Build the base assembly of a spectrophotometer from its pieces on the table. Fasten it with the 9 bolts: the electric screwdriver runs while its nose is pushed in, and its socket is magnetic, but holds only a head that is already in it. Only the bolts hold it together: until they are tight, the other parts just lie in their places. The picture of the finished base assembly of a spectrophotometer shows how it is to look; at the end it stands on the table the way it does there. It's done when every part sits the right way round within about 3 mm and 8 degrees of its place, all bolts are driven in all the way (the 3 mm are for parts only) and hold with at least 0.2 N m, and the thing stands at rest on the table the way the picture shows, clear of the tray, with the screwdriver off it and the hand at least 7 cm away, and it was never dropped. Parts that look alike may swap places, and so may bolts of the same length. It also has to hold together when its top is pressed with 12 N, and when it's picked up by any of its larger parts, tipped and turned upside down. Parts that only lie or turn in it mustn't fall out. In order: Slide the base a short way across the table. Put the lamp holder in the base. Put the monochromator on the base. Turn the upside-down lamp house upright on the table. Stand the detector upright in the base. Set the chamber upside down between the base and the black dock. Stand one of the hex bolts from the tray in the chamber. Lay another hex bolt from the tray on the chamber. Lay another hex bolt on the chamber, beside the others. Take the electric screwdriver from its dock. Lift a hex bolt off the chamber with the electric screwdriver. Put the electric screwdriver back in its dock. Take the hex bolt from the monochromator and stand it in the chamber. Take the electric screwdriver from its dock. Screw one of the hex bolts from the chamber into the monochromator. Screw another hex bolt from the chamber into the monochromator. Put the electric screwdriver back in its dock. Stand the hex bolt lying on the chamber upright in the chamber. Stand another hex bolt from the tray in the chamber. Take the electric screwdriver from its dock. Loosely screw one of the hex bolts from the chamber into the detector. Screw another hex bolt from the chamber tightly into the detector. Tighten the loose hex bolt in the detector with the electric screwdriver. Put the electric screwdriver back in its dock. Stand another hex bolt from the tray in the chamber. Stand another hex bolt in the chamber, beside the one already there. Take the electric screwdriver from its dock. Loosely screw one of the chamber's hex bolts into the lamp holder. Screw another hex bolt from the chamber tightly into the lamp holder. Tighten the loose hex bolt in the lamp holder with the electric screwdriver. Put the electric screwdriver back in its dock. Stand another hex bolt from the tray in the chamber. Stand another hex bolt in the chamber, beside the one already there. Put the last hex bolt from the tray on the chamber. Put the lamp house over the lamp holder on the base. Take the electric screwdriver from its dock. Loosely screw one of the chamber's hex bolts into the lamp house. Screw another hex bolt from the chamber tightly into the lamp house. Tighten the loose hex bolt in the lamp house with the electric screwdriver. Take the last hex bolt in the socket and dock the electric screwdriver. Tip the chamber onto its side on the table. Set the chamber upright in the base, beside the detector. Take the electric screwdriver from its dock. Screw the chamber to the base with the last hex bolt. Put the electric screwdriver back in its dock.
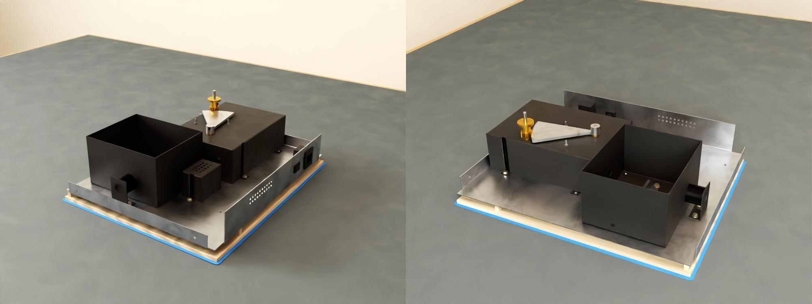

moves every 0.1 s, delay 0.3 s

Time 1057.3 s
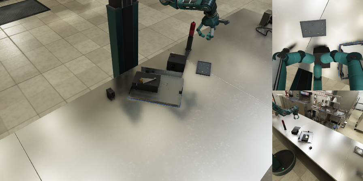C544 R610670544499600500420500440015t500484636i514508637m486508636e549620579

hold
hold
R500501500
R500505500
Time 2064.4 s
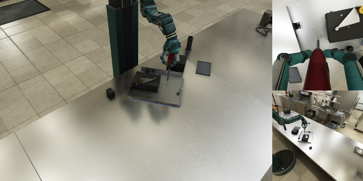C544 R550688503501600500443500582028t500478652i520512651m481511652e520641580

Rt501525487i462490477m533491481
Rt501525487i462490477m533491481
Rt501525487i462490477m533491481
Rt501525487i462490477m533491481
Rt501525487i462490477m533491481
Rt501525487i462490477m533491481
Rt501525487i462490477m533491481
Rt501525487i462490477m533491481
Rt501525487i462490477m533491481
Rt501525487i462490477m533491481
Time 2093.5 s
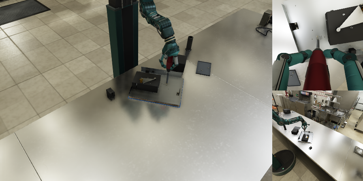C544 R549694504502600499443501582028t500478652i520512651m481511652e519642582

Rt502525487i462489477m532492482
R500499500t502525487i462489476m532492482
R500501500500500499500t502525487i462489476m532492482
Rt502524487i462489477m532492482
Rt502524487i463490477m532492482
Rt502524487i463490477m532492482
Rt502525487i462489476m532492482
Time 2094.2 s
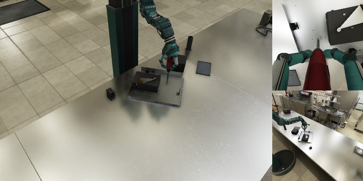C544 R549694503502600499443502582028t500478652i520512651m481511652e519642582

Rt502525487i462489476m532492482
Rt502524487i462489477m532492482
Rt502524487i463490477m532492482
Rt502524487i463490477m532492482
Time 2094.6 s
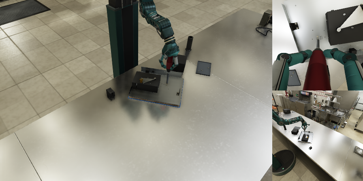C544 R549694503502600499443502582028t500478652i520512651m481511652e519642582

Rt502525487i462489477m532492482
Rt502525487i462489476m532492482
Rt502524487i462489477m532492482
R500499500t502524487i463490477m532492482
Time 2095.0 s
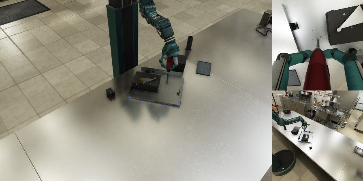C544 R549694504502600499443502582028t500478652i520512651m481511652e519642582

R500497500t502524487i463490477m532492482
Rt502525487i462489476m532492482
Rt502525487i462489476m532492482
Rt502525487i462489476m532492482
Rt502524487i463489477m532492482
Rt502524487i463489477m532492482
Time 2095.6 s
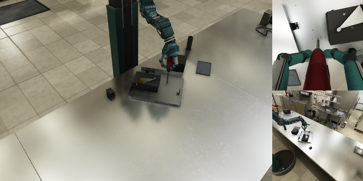C544 R549694503502600500443502582028t500478652i520512651m481511652e519642582

Rt502525487i462489477m532492482
Rt502525487i462489476m532492482
Rt502525487i462489476m532492482
Rt502524487i462489477m532492482
Rt502524487i463489477m532492482
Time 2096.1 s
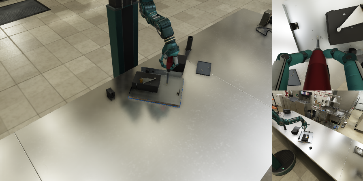C544 R549694503502600500443502582028t500478652i520512651m481511652e519642582

R499499501t502525487i462489477m532492482
Rt502525487i462489476m532492482
Rt502525487i462489476m532492482
Rt502524487i462489477m532492482
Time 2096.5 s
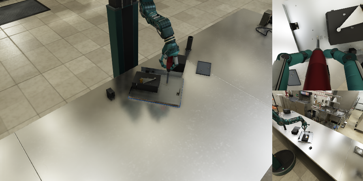C544 R549694504502600499443502582028t500478652i520512651m481511652e519642582

Rt502524487i463489477m532492482
Rt502525487i462489477m532492482
Rt502525487i462489476m532492482
Rt502525487i462489476m532492482
Rt502524487i462489477m532492482
R500500500t502524487i463489477m532492482
R500501500t502525487i462489477m532492482
Rt502525487i462489476m532492482
Rt502524487i462489477m532492482
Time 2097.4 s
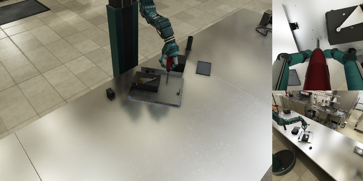C544 R549694504502600500443502582028t500478652i520512651m481511652e519642582

Rt502524487i463489477m532492482
Rt502525487i463489477m532492482
Rt502525487i462489476m532492482
Rt502524487i462489476m532492482
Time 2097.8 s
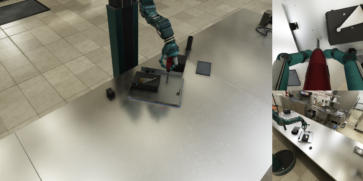C544 R549695504502600500443502582028t500478652i520512651m481511652e519642582

Rt502524487i462489477m532492482
Rt502524487i463489477m532492482
Rt502525487i463489477m532492482
Rt502525487i462489476m532492482
Rt502524487i462489476m532492482
Rt502524487i463489477m532492482
Rt502524487i463489477m532492482
Rt502525487i462489477m532492482
Rt502525487i462489476m532492482
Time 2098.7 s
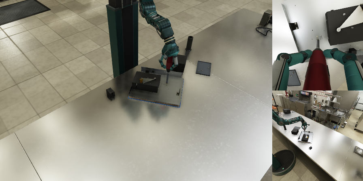C544 R549695504502600500443502582028t500478652i520512651m481511652e519642582

Rt502524487i462489476m532492482
Rt502524487i463489477m532492482
Rt502524487i463489477m532492482
Rt502525487i462489477m532492482
Rt502525487i462489476m532492482
Rt502524487i462489476m532492482
Rt502524487i463489477m532492482
Rt502524487i463489477m532492482
Rt502525487i462489476m532492482
Rt502525487i462489476m532492482
Rt502524487i462489477m532492482
Rt502524487i463489477m532492482
Rt502524487i463489477m532492482
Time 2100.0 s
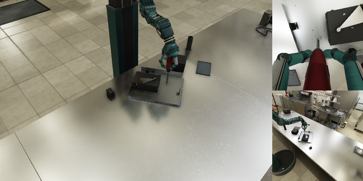C544 R549695504502600500443502582028t500478652i520512651m481511652e519642582

Rt502525487i462489476m532492482
Rt502525487i462489476m532492482
Rt502524487i462489477m532492482
Rt502524487i463489477m532492482
Rt502524487i463489477m532492482
Rt502525487i462489476m532492482
Rt502525487i462489476m532492482
Rt502524487i463489477m532492482
Rt502524487i463489477m532492482
Rt502524487i463489477m532492482
Rt502525487i462489476m532492482
Rt502525487i462489476m532492482
Rt502524487i463489477m532492482
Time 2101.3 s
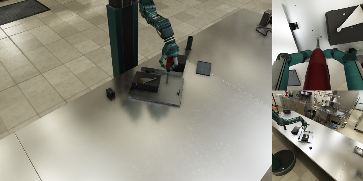C544 R549695504502600500443502582028t500478652i520512651m481511652e519642582

Rt502524487i463489477m532492482
Rt502524487i463489477m532492482
Rt502525487i462489476m532492482
Rt502525487i462489476m532492482
Rt502524487i463489477m532492482
Rt502524487i463489477m532492482
Rt502524487i463489477m532492482
Rt502525487i462489476m532492482
Rt502525487i462489476m532492482
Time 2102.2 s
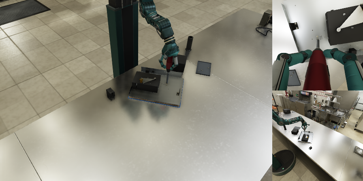C544 R549695504502600500443502582028t500478652i520512651m481511652e519642582

Rt502524487i463489476m532492482
Rt502524487i463489477m532492482
Rt502524487i463489477m532492482
Rt502525487i462489476m532492482
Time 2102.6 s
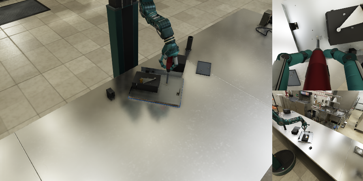C544 R549695504502600500443502582028t500478652i520512651m481511652e519642582

Rt502525487i462489476m532492482
Rt502524487i463489477m532492482
Rt502524487i463489477m532492482
Rt502524487i463489477m532492482
Rt502525487i462489476m532492482
Rt502525487i462489476m532492482
Rt502524487i463489477m532492482
Rt502524487i463489477m532492482
Rt502524487i463489477m532492482
Rt502525487i462489476m532492482
Rt502525487i462489476m532492482
Rt502524487i463489477m532492482
Rt502524487i463489477m532492482
Rt502524487i463489477m532492482
Rt502525487i462489476m532492482
Rt502525487i462489476m532492482
Rt502524487i463489477m532492482
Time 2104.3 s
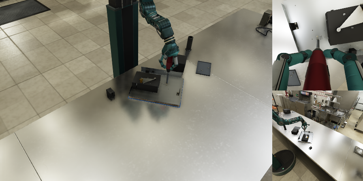C544 R549695504502600500443502582028t500478652i520512651m481511652e519642582

Rt502524487i463489477m532492482
Rt502524487i463489477m532492482
Rt502525487i462489476m532492482
Rt502525487i462489476m532492482
Rt502524487i463489477m532492482
Rt502524487i463489477m532492482
Rt502524487i463489477m532492482
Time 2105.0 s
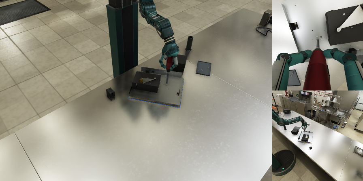C544 R549695504502600500443502582028t500478652i520512651m481511652e519642582

Rt502525487i462489476m532492482
Rt502525487i462489476m532492482
Rt502524487i463489477m532492482
Rt502524487i463489477m532492482
Rt502524487i463489477m532492482
Rt502525487i462489476m532492482
R500500500t502525487i462489476m532492482
R500502500t502524487i463489477m532492482
R500503500t502524487i463489477m532492482
R500505501t502524487i463489477m532492482
Rt502524487i463489477m532492482
R501504500t502524487i463489477m532492482
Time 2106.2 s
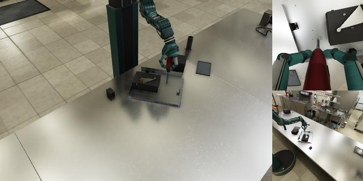C544 R549695504503600499443502582028t500478652i520512651m481511652e519642582

Rt502524487i463489477m532492482
Rt502524487i464489478m532492482
Rt502524487i464490478m532492482
Rt502524487i463489477m532492482
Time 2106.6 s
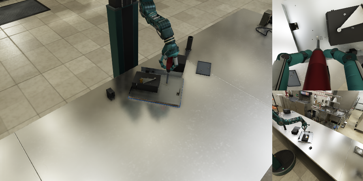C544 R549695503502600499443502582028t500478652i520512651m481511652e519642581

Rt502524487i463489477m532492482
Rt502524487i463489477m532492482
Rt502524487i464490478m532492482
Rt502524487i464490478m532492482
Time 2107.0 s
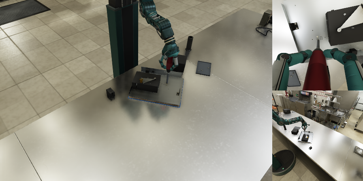C544 R549695503502600499443502582028t500478652i520512651m481511652e519642581

R500501501t502524487i463489477m532492482
R500499501t502524487i463489477m532492482
R500499501t502524487i463489477m532492482
R500500500t502524487i463489477m532492482
